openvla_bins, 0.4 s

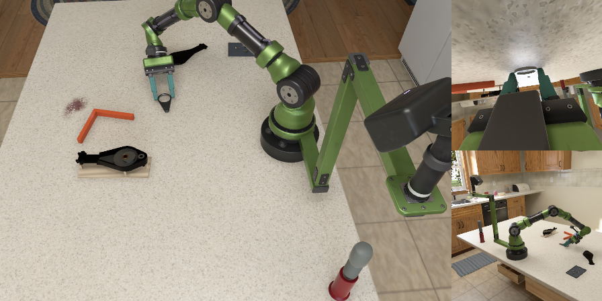R -202 -181 1285, 16 98 5, 98 -17 14, 45. Camera 891, 0 -64 -77

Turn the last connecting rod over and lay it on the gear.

128 113 108 159 132 125 98
